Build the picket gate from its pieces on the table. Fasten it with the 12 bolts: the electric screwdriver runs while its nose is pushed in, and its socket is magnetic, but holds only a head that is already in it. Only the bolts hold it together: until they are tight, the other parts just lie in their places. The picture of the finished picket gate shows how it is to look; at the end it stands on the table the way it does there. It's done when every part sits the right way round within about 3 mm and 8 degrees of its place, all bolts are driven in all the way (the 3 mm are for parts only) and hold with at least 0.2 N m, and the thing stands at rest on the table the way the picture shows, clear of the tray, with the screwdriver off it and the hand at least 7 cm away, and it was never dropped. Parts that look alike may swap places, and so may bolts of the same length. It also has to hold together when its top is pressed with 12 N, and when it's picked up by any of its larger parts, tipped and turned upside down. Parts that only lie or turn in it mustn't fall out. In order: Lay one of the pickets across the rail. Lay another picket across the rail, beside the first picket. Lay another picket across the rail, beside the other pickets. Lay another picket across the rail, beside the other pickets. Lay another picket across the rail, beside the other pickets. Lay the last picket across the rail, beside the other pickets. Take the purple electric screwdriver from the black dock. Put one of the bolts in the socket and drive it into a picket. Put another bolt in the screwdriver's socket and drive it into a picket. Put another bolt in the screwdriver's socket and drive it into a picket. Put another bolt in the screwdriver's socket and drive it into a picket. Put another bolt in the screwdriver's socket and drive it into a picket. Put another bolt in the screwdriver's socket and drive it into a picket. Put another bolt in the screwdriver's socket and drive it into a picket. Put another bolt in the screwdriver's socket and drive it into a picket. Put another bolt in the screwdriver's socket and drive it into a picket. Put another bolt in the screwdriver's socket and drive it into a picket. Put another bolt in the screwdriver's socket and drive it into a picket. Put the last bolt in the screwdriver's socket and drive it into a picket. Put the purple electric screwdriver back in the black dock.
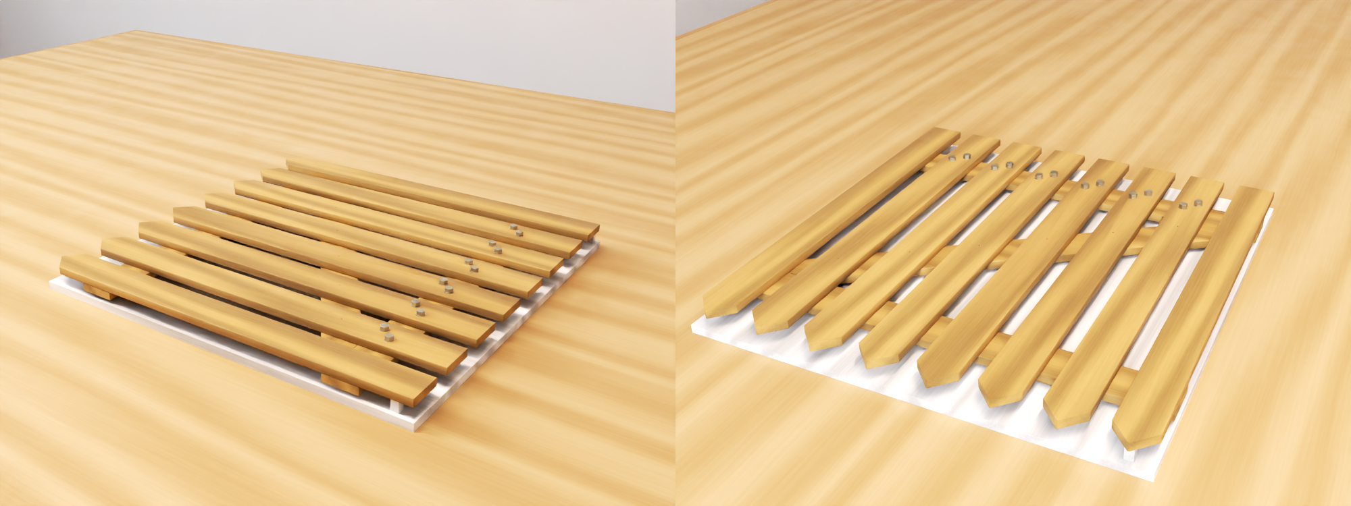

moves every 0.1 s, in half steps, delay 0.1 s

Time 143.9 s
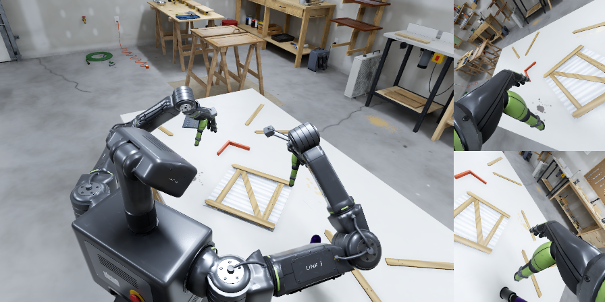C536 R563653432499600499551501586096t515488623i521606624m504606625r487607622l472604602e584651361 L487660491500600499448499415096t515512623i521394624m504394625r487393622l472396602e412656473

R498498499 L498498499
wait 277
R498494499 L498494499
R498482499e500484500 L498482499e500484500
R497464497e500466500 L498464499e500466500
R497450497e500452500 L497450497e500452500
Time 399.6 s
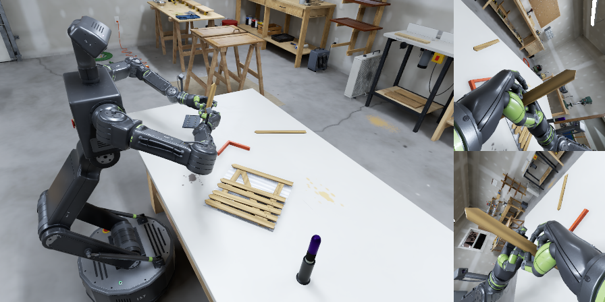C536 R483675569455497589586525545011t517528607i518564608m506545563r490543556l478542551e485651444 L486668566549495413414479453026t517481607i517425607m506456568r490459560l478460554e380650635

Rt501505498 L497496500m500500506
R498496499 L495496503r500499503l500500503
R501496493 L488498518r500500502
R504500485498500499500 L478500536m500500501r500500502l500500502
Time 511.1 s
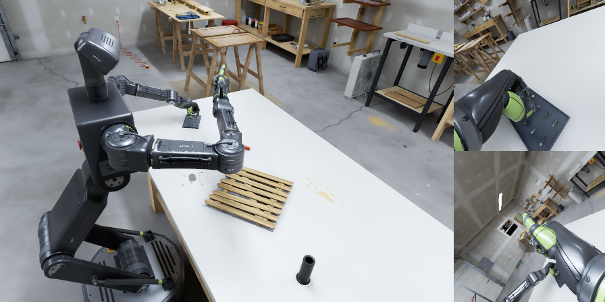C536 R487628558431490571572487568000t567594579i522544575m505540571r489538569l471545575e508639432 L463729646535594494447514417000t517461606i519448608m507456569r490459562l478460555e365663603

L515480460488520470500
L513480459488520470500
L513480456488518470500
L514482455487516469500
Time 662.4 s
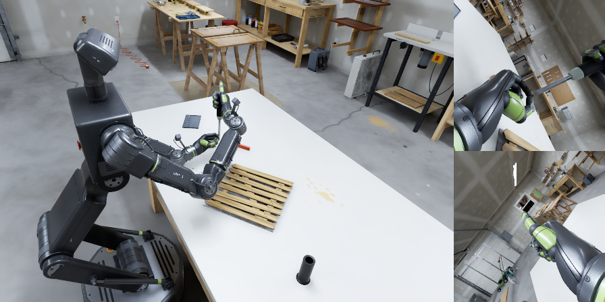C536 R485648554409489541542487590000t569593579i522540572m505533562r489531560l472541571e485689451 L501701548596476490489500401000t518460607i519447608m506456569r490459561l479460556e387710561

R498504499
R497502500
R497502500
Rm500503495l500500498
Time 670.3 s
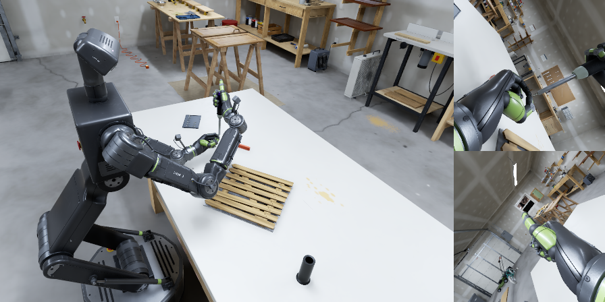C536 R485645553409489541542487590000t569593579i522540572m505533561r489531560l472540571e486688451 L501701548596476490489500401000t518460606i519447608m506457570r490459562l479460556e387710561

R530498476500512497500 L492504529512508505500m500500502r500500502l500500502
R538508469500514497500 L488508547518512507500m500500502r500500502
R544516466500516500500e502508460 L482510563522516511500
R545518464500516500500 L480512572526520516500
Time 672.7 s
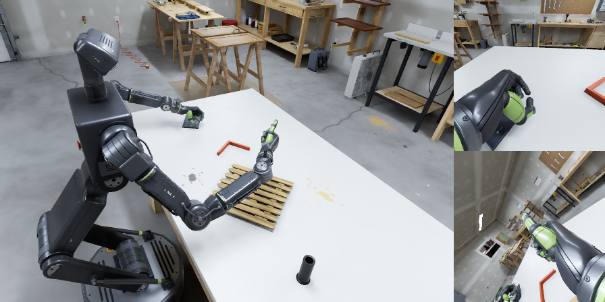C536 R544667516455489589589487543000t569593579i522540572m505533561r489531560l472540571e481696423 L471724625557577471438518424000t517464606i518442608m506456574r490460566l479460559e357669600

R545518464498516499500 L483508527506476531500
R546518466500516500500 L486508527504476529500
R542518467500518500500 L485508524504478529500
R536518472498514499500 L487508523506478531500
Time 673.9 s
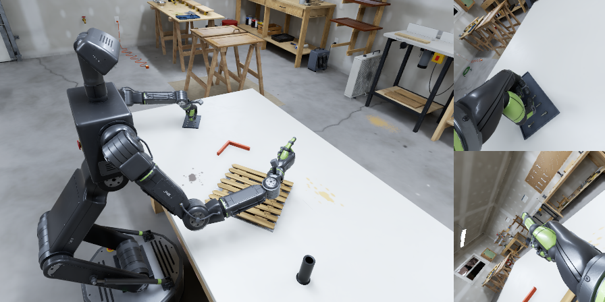C536 R561677505475489596596487524000t569593579i522540572m505533561r489531560l472540571e480696424 L459732642507600497477499403000t517464606i518442608m506456574r490460566l479460559e375677598

L497502500
R497498497 L497504497
R497500497 L498502499
hold
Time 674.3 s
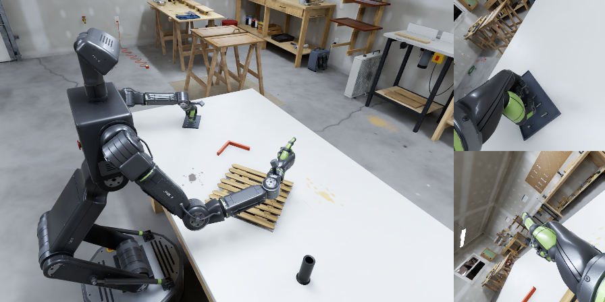C536 R561677504475489596596487524000t569593579i522540572m505533561r489531560l472540571e480697424 L459734642504600499479500402000t517464606i518442608m506456574r490460566l479460559e377678598

L498498499
L498498499
hold
hold
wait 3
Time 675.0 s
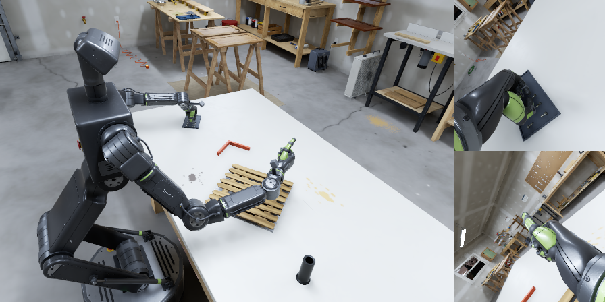C536 R561677504475489596596487524000t569593579i522540572m505533561r489531560l472540571e480697424 L459734642504600499479500402000t517464606i518442608m506456574r490460566l479460559e377678598

hold
hold
L498498499
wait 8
Rr500502496
R497498500
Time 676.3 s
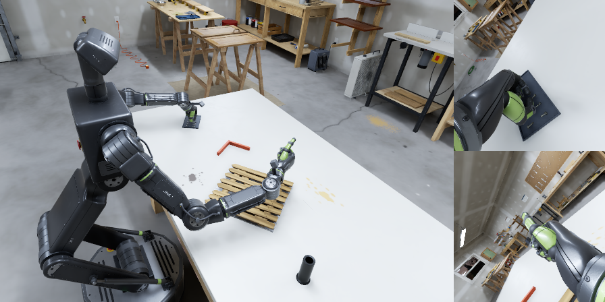C536 R561677504475489596596487524000t569593579i522540572m505533561r489531560l472540571e480697424 L459734642504600499478500402000t517464606i518442608m506456574r490460566l479460559e377678598

R497502500
hold
Rm500503495
hold
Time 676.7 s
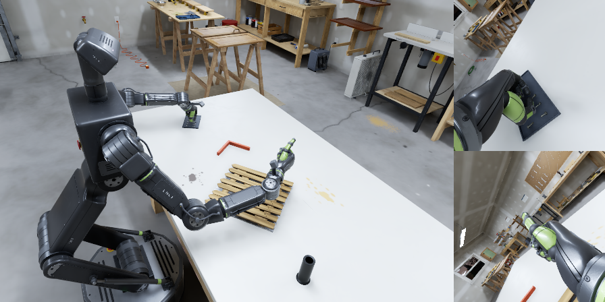C536 R561678505475489596596487524000t569593579i522540572m505533561r489531559l472540571e480697425 L459734642504600499478500402000t517464606i518442608m506456574r490460566l479460559e377678598

hold
Rl500500498
hold
hold
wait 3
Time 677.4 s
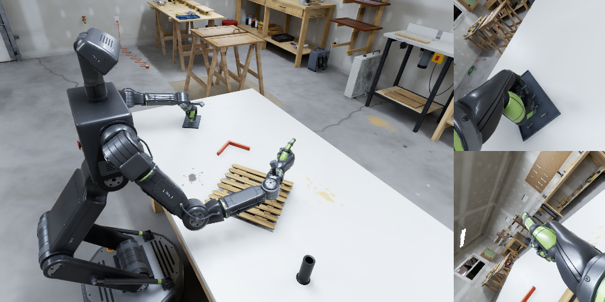C536 R561678505475489596596487524000t569593579i522539572m505533561r489531559l472540571e480697425 L459734642504600499479500402000t517464606i518442608m506456574r490460566l479460559e377678598

hold
hold
hold
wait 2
R498500499
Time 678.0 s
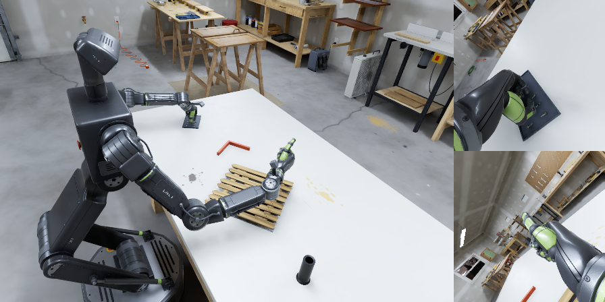C536 R561678505475489596596487524000t569593579i522539572m505533561r489531559l472540571e480697425 L459734642504600499479500402000t517464606i518442608m506456574r490460566l479460559e377678598

R498506499
R500506500
R500502500
R499498502
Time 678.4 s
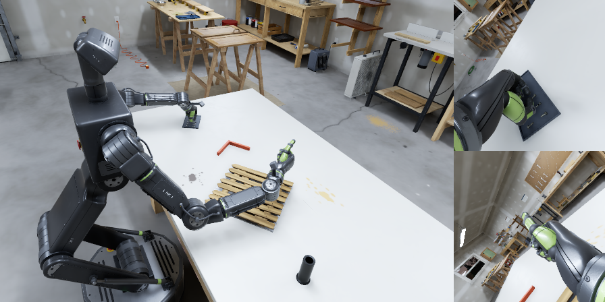C536 R561680505475489596596487524000t569593579i522539572m505533561r489531559l472540571e480697425 L459734642504600499479500402000t517464606i518442608m506456574r490460566l479460559e377678598

R500498503
hold
R499496502
hold
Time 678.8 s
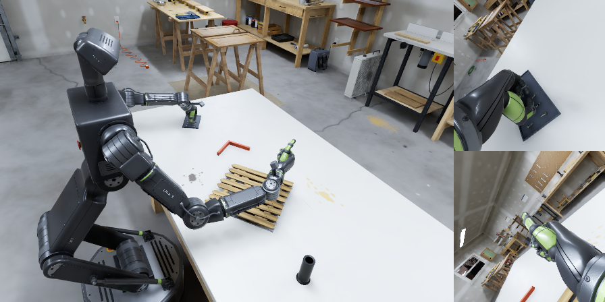C536 R562680506475489596596487524000t569593579i522539572m505533561r489531559l472540571e480697426 L459734642504600499479500402000t517464606i518442608m506456574r490460566l479460559e377678598

hold
R497498497
hold
hold
hold
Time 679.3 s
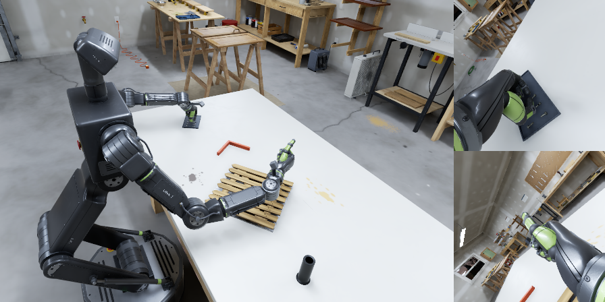C536 R561680506475489596596487524000t569593579i522539572m505533561r489531559l472540571e480697426 L459734642504600499479500402000t517464606i518442608m506456574r490460566l479460559e377678598

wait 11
R500498497
R500502497
R500506497
R498508499
R497510500
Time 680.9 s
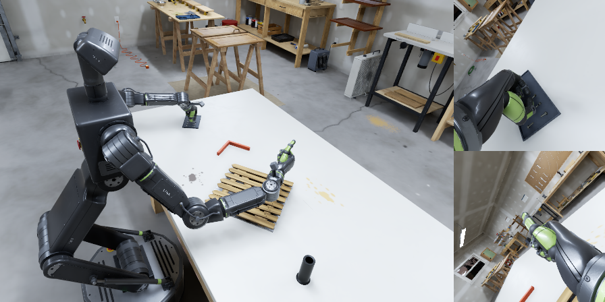C536 R562681505475489596596486524000t569593579i522539572m505533561r489531559l472540571e480697427 L459734642504600499479500402000t517464606i518442608m506456574r490460566l479460559e377678598

R500496497
hold
R501498496
hold
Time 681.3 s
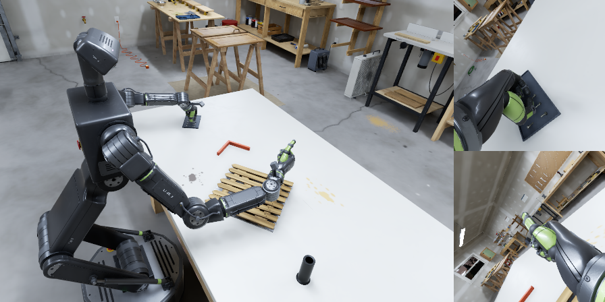C536 R562680505475490596596487524000t569593579i522539572m505533561r489531559l472540571e480697426 L459734642504600499478500402000t517464606i518442608m506456574r490460566l479460559e377678597

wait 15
R500498497
R500496497
R500494497
hold
R498492499
hold
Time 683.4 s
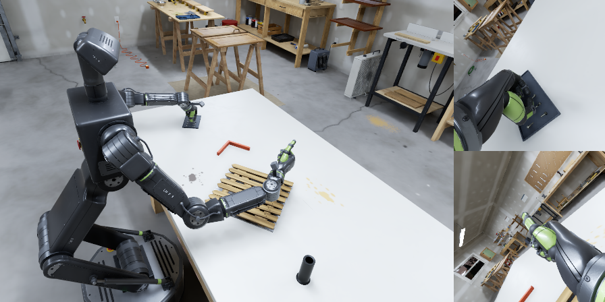C536 R562680505475490596596487524000t569593579i522539572m505533561r489531559l472540571e480697426 L459734642504600499478500402000t517464606i518442608m506456574r490460566l479460559e377678597

hold
hold
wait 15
R496496499
R494496501
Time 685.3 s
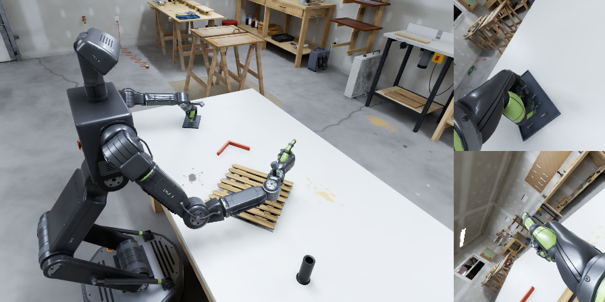C536 R562680505475489596596487524000t569593579i522539572m505533561r489531559l472540571e480697426 L459734642504600499479500402000t517464606i518442608m506456574r490460566l479460559e377678598

hold
hold
R498498499
hold
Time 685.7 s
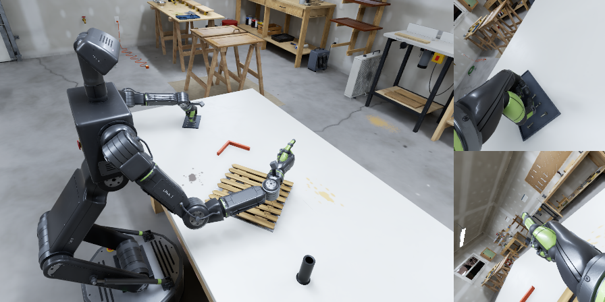C536 R562680506475489596596487524000t569593579i522539572m505533561r489531559l472540571e480697426 L459734642504600499478500402000t517464606i518442608m506456574r490460566l479460559e377678598

hold
R500496497
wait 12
R498498499
R497502500
R497506500
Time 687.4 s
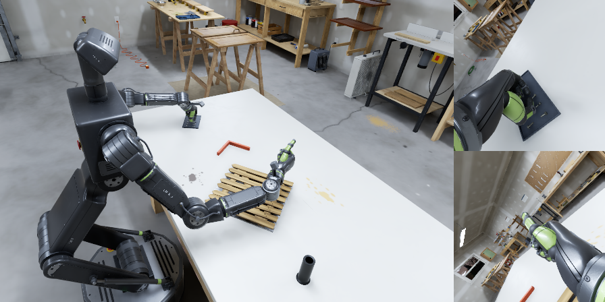C536 R562680505475489596596487524000t569593579i522539572m505533561r489531559l472540571e480697426 L459734642504600499479500402000t517464606i518442608m506456574r490460566l479460559e377678598

R498508499
R498510499
R498496499
hold
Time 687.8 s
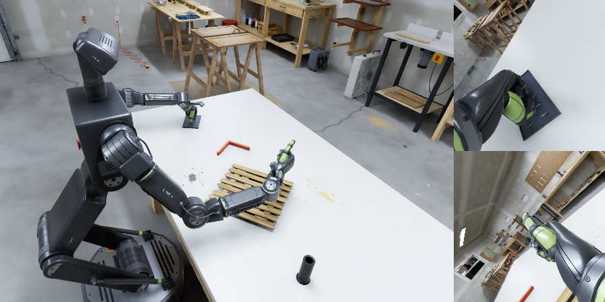C536 R562681506475490596596486524000t569593579i522539572m505533561r489531559l472540571e480697427 L459734642504600499479500402000t517464606i518442608m506456574r490460566l479460559e377678598

R500498497
hold
hold
hold
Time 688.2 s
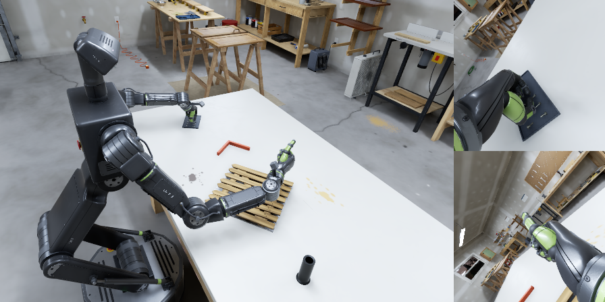C536 R562681506475490596596487524000t569593579i522539572m505533561r489531559l472540571e480697427 L459734642504600499478500402000t517464606i518442608m506456574r490460566l479460559e377678598

hold
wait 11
R498498499
R497502500
R497504500
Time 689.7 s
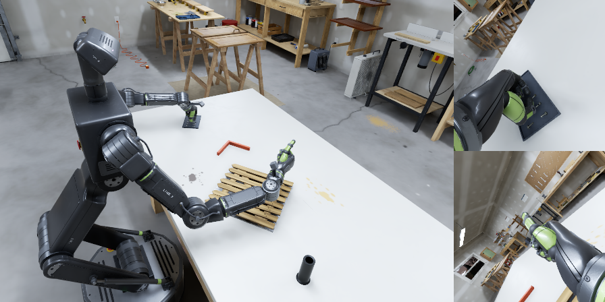C536 R562681506475490596596486524000t569593579i522539572m505533561r489531559l472540571e480697427 L459734642504600499479500402000t517464606i518442608m506456574r490460566l479460559e377678598

R499508502
hold
R498508499l500500498
R498508499
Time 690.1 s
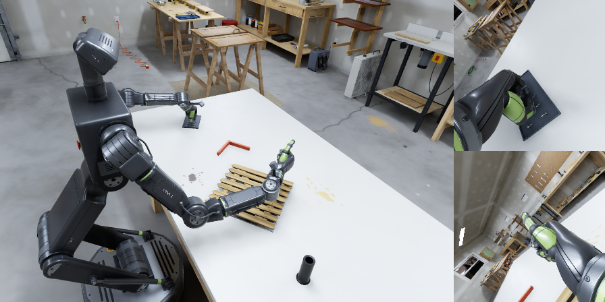C536 R562681506475490596596486524000t569593579i522539572m505533561r489531559l472540571e480697427 L459734642504600499478500402000t517464606i518442608m506456574r490460566l479460559e377678597

hold
hold
hold
hold
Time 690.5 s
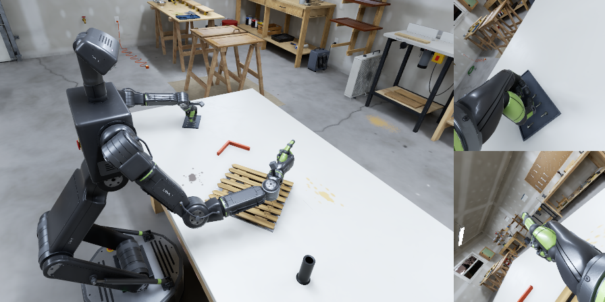C536 R561681506475491596596486524000t569593579i522539572m505533561r489531559l472540571e480697427 L459734642504600499478500402000t517464606i518442608m506456574r490460566l479460559e377678597

Re491510524
hold
R498508499
R500508497
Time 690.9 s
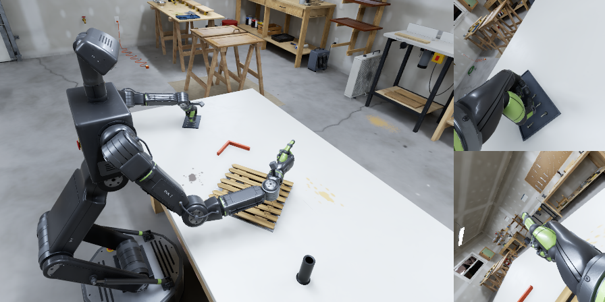C536 R561682507475491596596486524000t569593579i522539572m505533561r489530559l472540571e479698430 L459734642504600499478500402000t517464606i518442608m506456574r490460566l479460559e377678597

R498508496
R498508496
hold
R500508497
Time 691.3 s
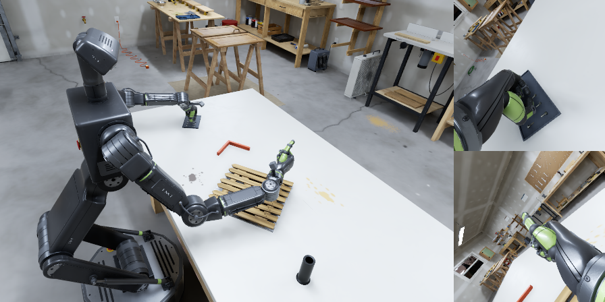C536 R561682506475491596596486524000t569593579i522539572m505533561r489530559l472540571e479698430 L459734642504600499478500402000t517464606i518442608m506456574r490460566l479460559e377678598

R500510497
hold
hold
hold
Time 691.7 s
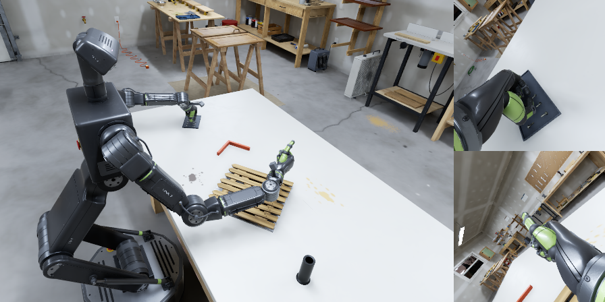C536 R561682506475491596596486524000t569593579i522539572m505533561r489530559l472540571e479698430 L459734642504600499479500402000t517464606i518442608m506456574r490460566l479460559e377678598

hold
hold
R500510497
hold
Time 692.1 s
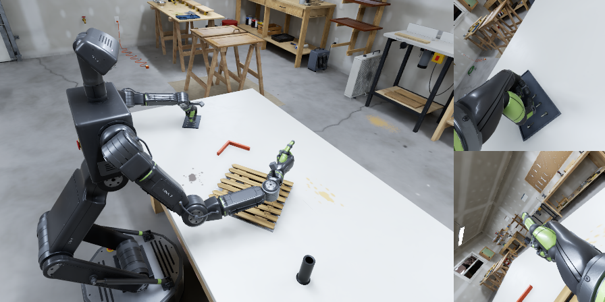C536 R561682506475491596596486524000t569593579i522539572m505533561r489530559l472540571e479698430 L459734642504600499479500402000t517464606i518442608m506456574r490460566l479460559e377678597

hold
Rr499502496
hold
hold
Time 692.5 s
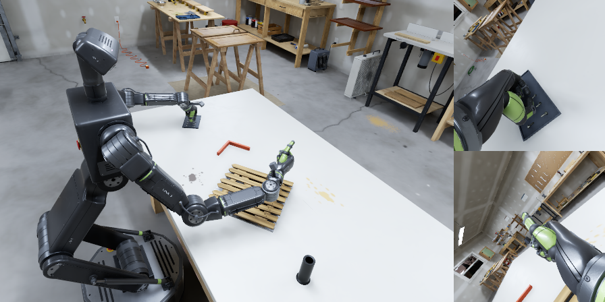C536 R561682507475491596596486524000t569593579i522539572m505533561r489530559l472540571e479698430 L459734642504600499478500402000t517464606i518442608m506456574r490460566l479460559e377678597

R498510496
hold
hold
hold
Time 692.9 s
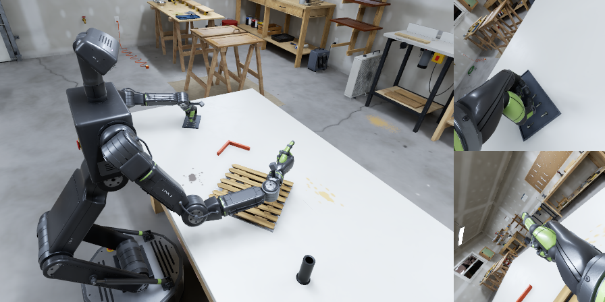C536 R561683506475491596596486524000t569593579i522539572m505533561r489530559l472540571e479698430 L459734642504600499478500402000t517464606i518442608m506456574r490460566l479460559e377678597

hold
R500510497
hold
hold
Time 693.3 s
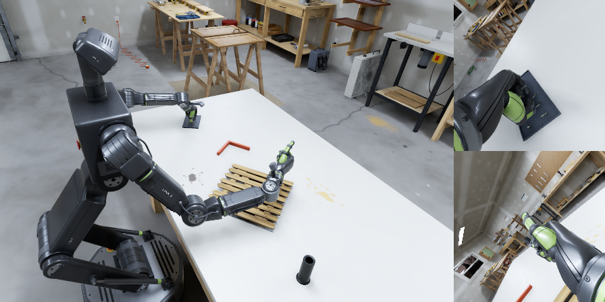C536 R561683506475491596596486524000t569593579i522539572m505533561r489530559l472540571e479698430 L459734642504600499478500402000t517464606i518442608m506456574r490460566l479460559e377678597

hold
hold
hold
R500510497
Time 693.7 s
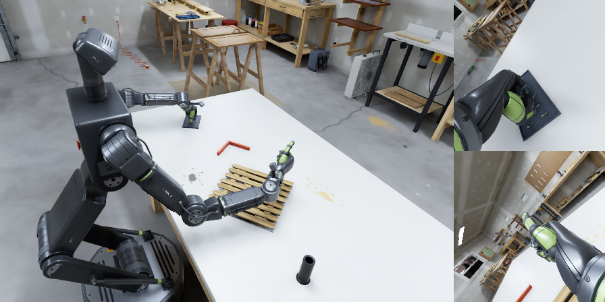C536 R561683507475491596596486524000t569593579i522539572m505533561r489530559l472540571e479698430 L459734642504600499478500402000t517464606i518442608m506456574r490460566l479460559e377678598

hold
hold
hold
hold
